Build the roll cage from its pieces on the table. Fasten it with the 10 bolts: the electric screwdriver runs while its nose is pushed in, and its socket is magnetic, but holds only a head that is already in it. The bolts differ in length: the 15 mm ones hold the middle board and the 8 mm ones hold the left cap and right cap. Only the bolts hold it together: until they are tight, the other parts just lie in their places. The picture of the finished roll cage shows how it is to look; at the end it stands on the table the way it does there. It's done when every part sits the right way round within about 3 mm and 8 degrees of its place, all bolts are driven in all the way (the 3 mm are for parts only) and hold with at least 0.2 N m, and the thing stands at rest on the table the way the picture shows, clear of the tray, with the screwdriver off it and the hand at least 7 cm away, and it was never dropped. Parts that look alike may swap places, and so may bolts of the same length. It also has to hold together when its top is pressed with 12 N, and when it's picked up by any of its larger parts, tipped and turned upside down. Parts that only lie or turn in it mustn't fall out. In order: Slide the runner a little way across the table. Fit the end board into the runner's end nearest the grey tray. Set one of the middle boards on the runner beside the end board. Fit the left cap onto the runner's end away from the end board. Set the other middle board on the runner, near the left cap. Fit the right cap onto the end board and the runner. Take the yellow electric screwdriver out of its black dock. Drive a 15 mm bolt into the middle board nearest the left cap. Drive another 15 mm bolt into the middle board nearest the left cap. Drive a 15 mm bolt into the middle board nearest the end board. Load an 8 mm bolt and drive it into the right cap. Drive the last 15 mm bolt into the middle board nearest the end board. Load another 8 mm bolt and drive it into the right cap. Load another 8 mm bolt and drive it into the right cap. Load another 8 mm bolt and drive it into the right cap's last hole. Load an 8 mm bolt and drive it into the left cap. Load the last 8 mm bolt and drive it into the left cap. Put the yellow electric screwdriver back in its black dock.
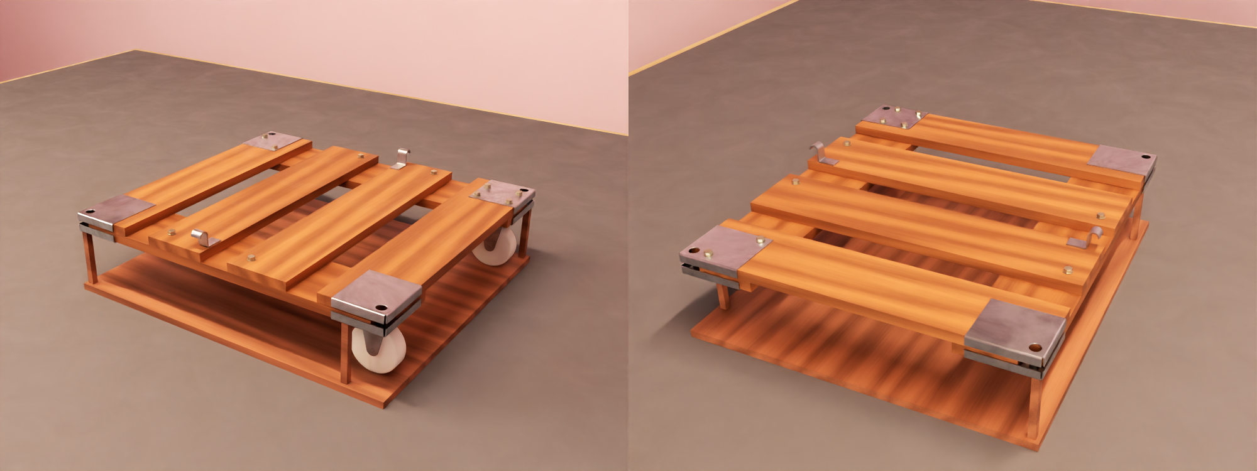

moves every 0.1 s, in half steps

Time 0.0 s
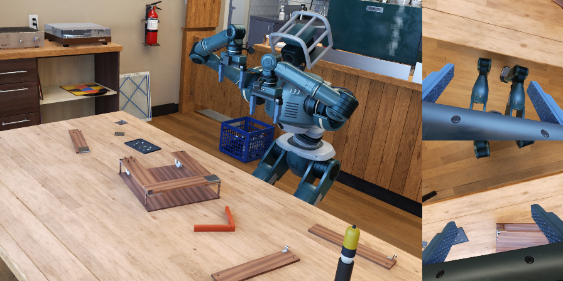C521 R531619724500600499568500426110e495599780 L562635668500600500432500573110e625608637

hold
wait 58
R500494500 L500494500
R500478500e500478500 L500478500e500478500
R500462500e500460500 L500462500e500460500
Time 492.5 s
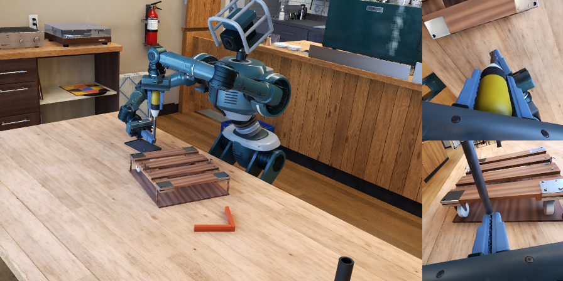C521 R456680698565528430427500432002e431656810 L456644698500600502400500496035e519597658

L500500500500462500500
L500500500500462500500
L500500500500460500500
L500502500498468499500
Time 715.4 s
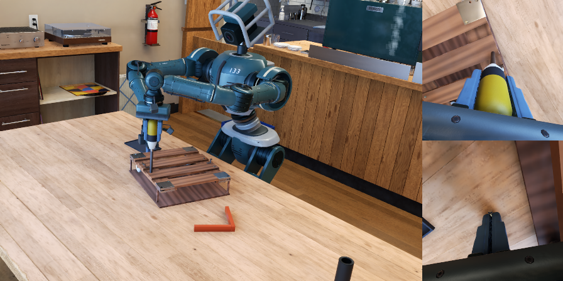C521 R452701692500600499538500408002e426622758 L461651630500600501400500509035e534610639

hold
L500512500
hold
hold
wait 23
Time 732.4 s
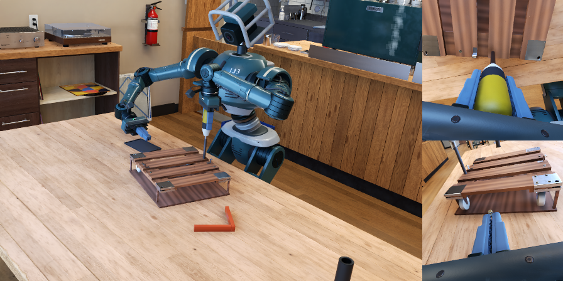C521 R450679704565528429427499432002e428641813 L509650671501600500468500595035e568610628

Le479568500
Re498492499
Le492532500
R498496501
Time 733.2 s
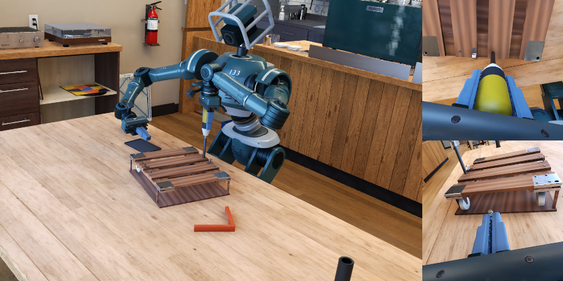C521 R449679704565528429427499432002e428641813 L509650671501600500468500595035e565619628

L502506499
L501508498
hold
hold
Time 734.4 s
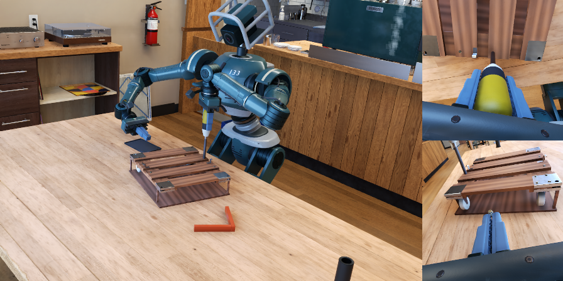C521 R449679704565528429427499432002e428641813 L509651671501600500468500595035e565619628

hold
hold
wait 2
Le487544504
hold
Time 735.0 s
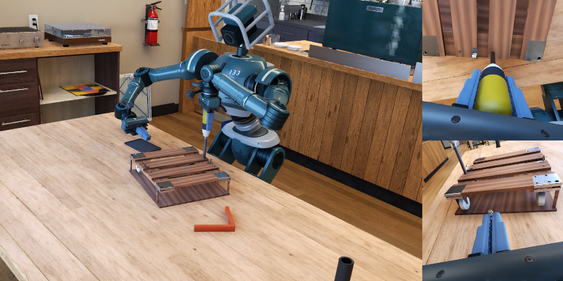C521 R449679704565528429427499432002e428641813 L509651671501600500468500595035e564622628

hold
hold
R500500500
hold
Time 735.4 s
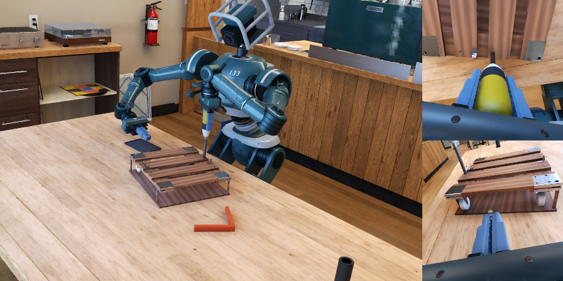C521 R449679704565528429427499432002e428641813 L509651671501600500468500595035e564624628

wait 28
L500504500
L498502501e502494499
L498496501e504482499
L500482500e506468498
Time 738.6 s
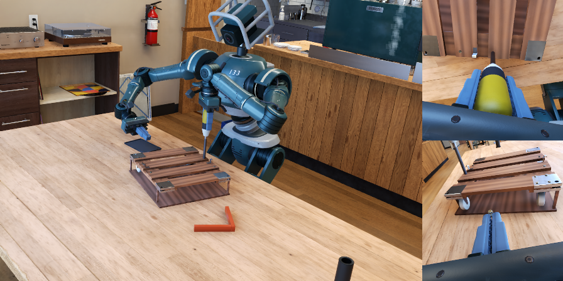C521 R449679704565528429427499432002e428641813 L509650671502600500468501595035e564622628

L499468502e506456498
Re498506501 L492452507e494444500
L481452512e481440506
L461460524e462440513
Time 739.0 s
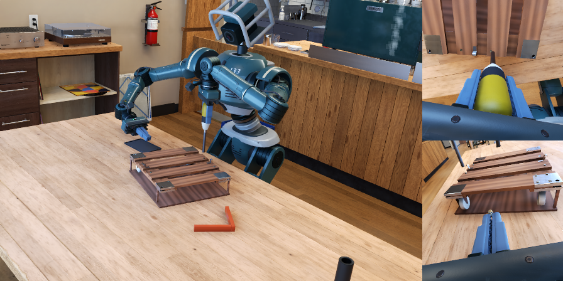C521 R450680704565528429427499432002e428641813 L507643672501600500468500595035e562612628

L440466536e446430522
Re497492497 L425482544e432432530
L414492550
L405496552e408476543
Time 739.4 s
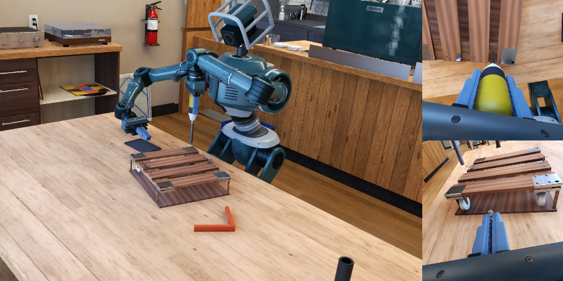C521 R449679704565528429427499432002e427641813 L493638681502600500468501595035e548600634

L402498555
L402498555
L405498552
L406498550
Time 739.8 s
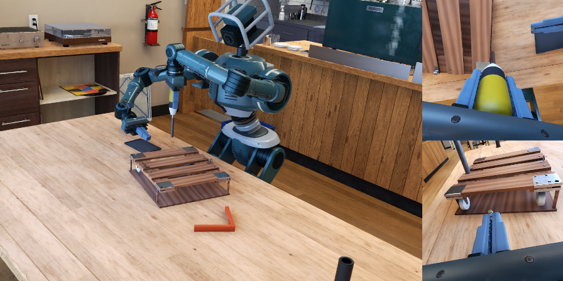C521 R449679704565528429427499432002e427641813 L472638692502600500468501595035e529597646

L409498551
L416500549
L425504543
L444510531
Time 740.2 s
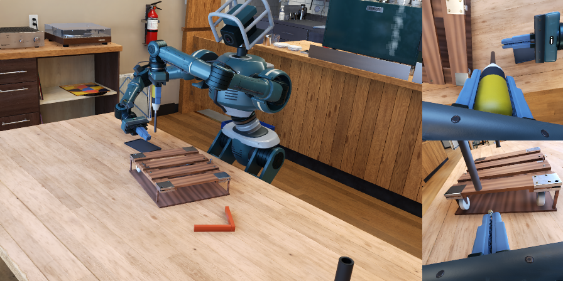C521 R449679704565528429427499432002e427641813 L457638701502600500468501595035e515597661

L462514519
L483514507
L496510501
hold
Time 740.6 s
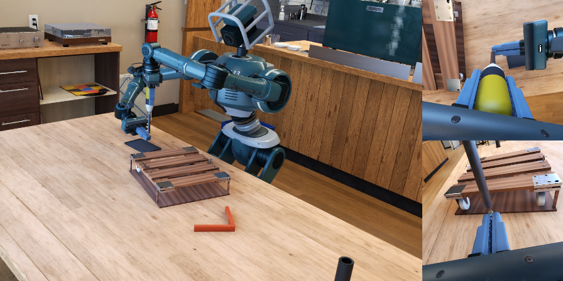C521 R449679704565528429427499432002e427641813 L450641705501600500468501595035e512599665

hold
L500500500
hold
hold
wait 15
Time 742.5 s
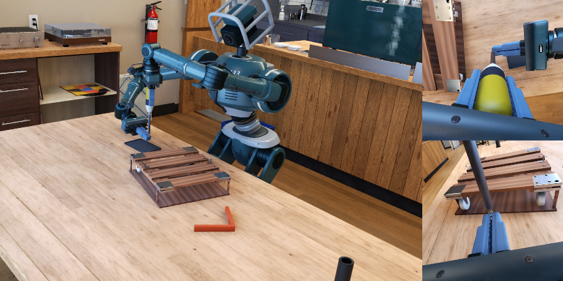C521 R449679704565528429427499432002e427641813 L450642705501600500468501595035e512599665

L500504500
L502508501
L502508499
L500504500
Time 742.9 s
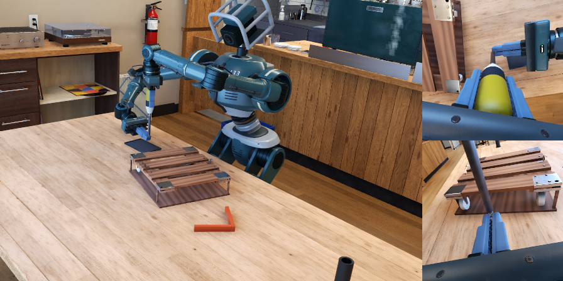C521 R449679704565528429427499432002e427641813 L450643705501600500468500595035e512600665

L500502500
L502502499500498500500
R500498500 L502502499500484500500
L500504500500470500500
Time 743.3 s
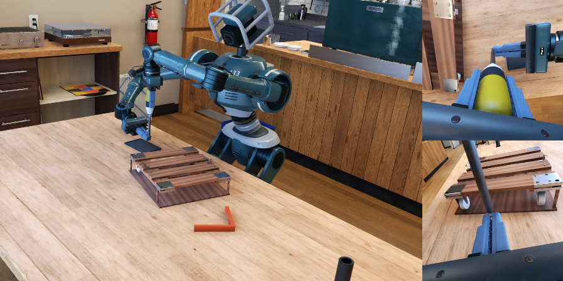C521 R449680704565528429427499432002e427641813 L450644705501600500461500592035e512600664

L501502502500462500500
L501502502500460500500
L499500502500460500500
L498502501500460500500
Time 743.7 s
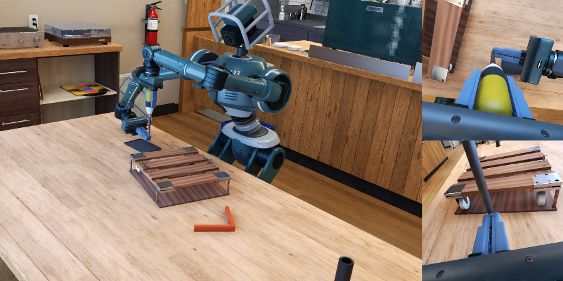C521 R449680704565528429427499432001e427641813 L450644705501600500436500577035e512599664

L500502500500460500500
L500500500500460500500
L500500500500460500500
L500502500500460500500
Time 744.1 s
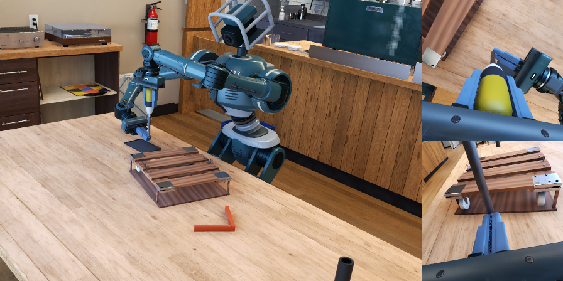C521 R449679704565528429427499432002e427641813 L450643705501600501418500558035e512598665

L500502500500460500500
L500500500500460500500
L500500500500462500500
L500502500500462500500
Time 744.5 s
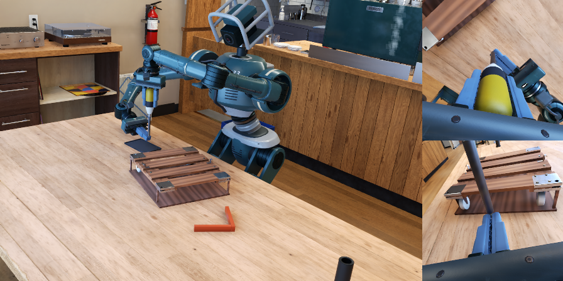C521 R449679704565528429427499432002e427641813 L450644705500600501404500529035e512598665

L500502500500460500500
L500500500500460500500
L500500500500462500500
L500500500500462500500
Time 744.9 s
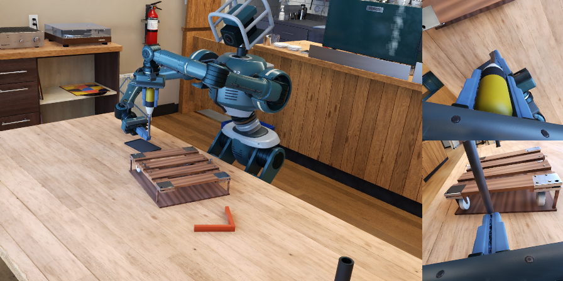C521 R449679704565528429427499432001e427641813 L449644705500600501400500500035e513597664

L500500500500460500500
L500500500500460500500
L500500500500460500500
L498500501500464500500
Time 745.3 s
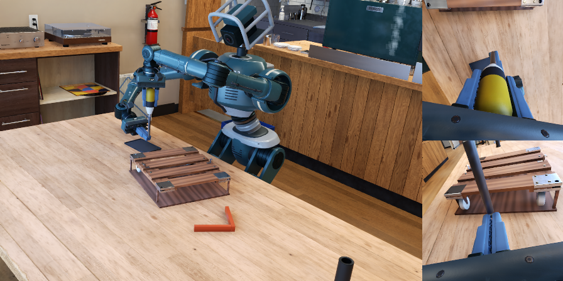C521 R449679704565528429427499432002e427641813 L449644705500600501403500475035e513596665

L500500500500476500500
hold
hold
L500500500
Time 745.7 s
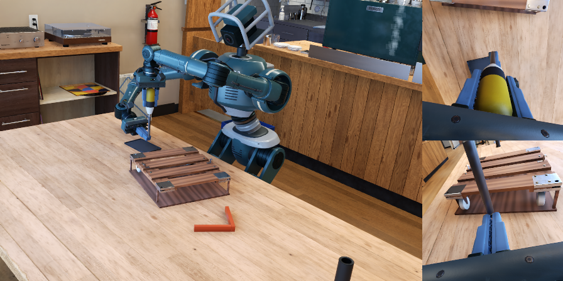C521 R449679704565528429427499432002e427641813 L449644705499600501407500464035e513596665

Le493516498
hold
hold
hold
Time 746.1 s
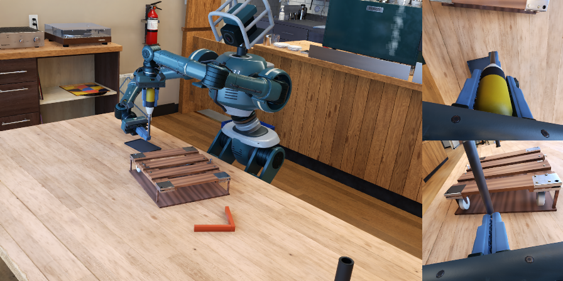C521 R449679704565528429427499432002e427640813 L449644705499600501406500465035e512598664

hold
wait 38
L500500500500506500500
L500502500500512500500
L500502500500518500500
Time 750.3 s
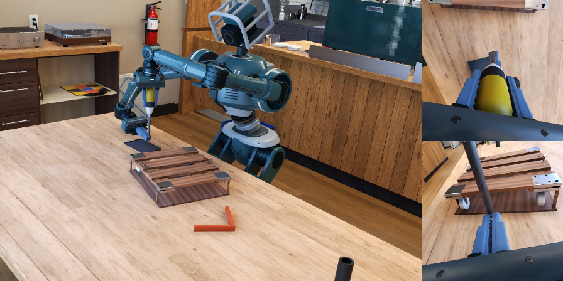C521 R449679704565528429426499432002e427640813 L449644705500600501405500468035e512598664

L502502499500520500500
L502500499500514500500
hold
L501502502499496498500
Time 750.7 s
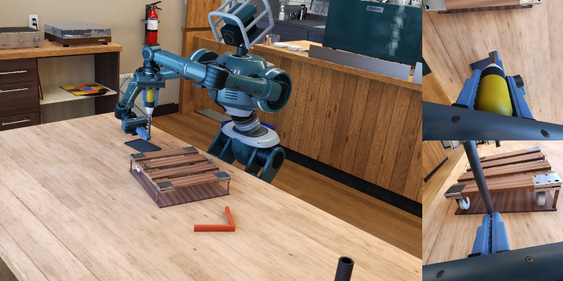C521 R449679704565528429426499432002e427640813 L449644705500600501402500478035e512598664

L501502502499488498500
L501502502500486500500
L500500500500488500500
hold
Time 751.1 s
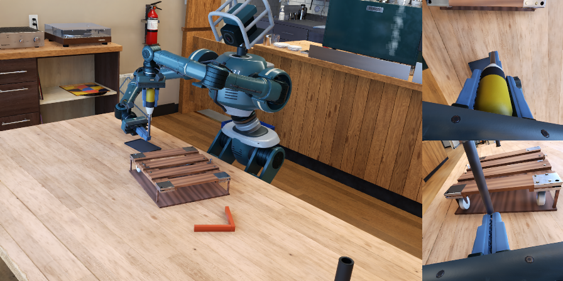C521 R449679704565528429427499432002e427640813 L449644705500600501405500470035e512598664

L498502501500504500500
L500502500500510500500
hold
hold
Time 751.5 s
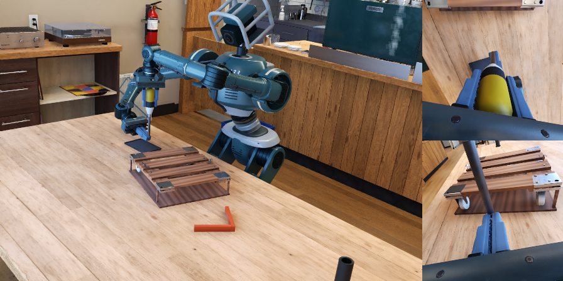C521 R449679704565528429426499432002e427640813 L449644705500600501404500473035e512598664

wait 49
L500500500
L500498500
hold
L501498502
hold
hold
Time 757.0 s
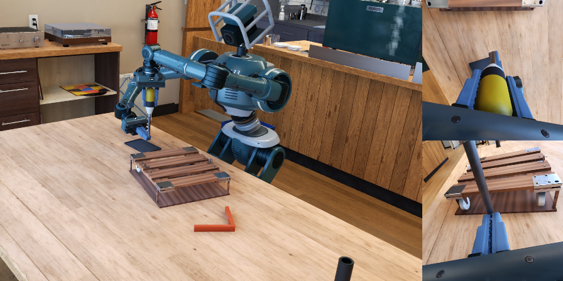C521 R449679704565528429427499432002e427640813 L449644705500600500404500473035e512598664

hold
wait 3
L500498500502512499500
L502498499502526499500
L502500499500536500500
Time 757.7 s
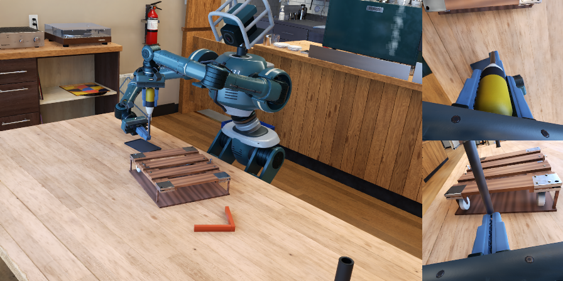C521 R449679704565528429427499432002e427640813 L449644705500600501402500479035e512598664

L502500499500538500500
L500498500500536500500
L500498500500536500500
L502498499500538500500
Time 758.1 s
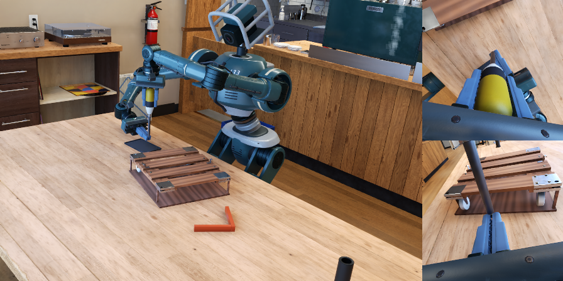C521 R449679704565528429426499432002e427640813 L449644705500600501400500505035e512599664

L502498499500536500500
L502498499500536500500
L500498500499536498500
L500498500499536498500
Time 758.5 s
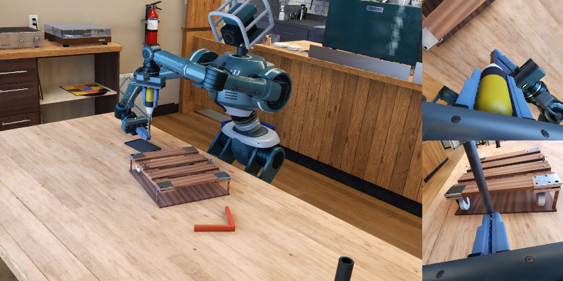C521 R449679704565528429427499432002e427640813 L450644705500600501406500535035e512600664

L502498499500536500500
L502498499500538500500
L502498499500538500500
L500498500499536498500
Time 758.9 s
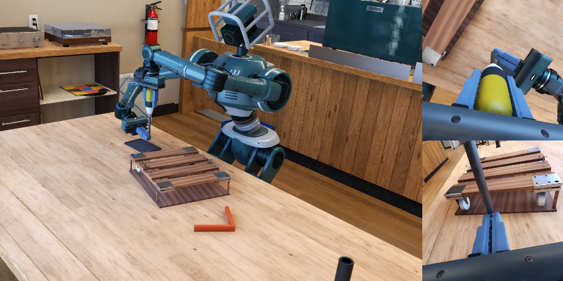C521 R449679704565528429427499432002e427640813 L450644705501600501419500559035e512601664

L500496500500536500500
L500496500500536500500
L502498499500536500500
L500498500500524500500
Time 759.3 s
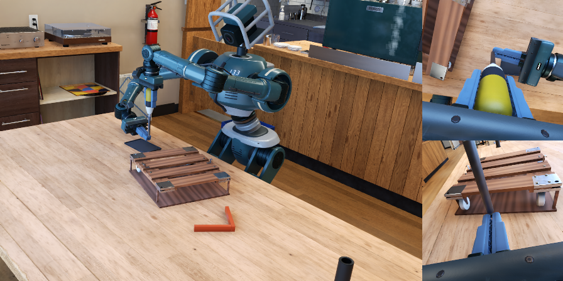C521 R449679704565528429427499432002e428640813 L450643705501600501438500578035e511601664

L500498500500510500500
hold
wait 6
L500500500
L500502500
